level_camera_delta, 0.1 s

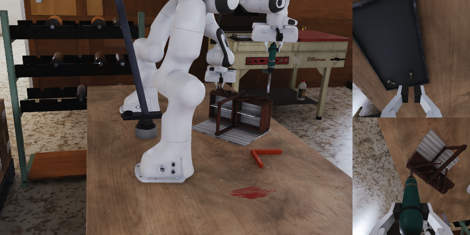R 448 272 1684, 0 100 0, -100 0 4, 30. L 301 634 2344, 0 100 0, -100 0 5, 9. Camera 674, 1 34 94, 100 -3 0

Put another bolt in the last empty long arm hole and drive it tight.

R500499500500500500470 L500504500500500500510
